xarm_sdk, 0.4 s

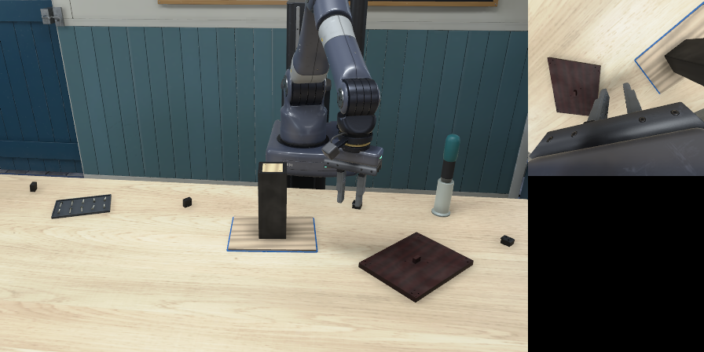R 560 123 150, 0 -1 -100, -34 -94 1, 29. Base. Camera 1507 50 649, -90 -11 -43, -11 99 -1
arm.set_servo_cartesian([559.5, 122.9, 150.3, 179.6, -0.2, -19.6])
arm.set_gripper_position(221)
base.move(0.0, 0.0, 0.0)

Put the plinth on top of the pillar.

arm.set_servo_cartesian([572.3, 203.8, 102.4, 179.8, 0.2, -33.1])
arm.set_gripper_position(202)
base.move(-0.1, -0.1, 0.0)
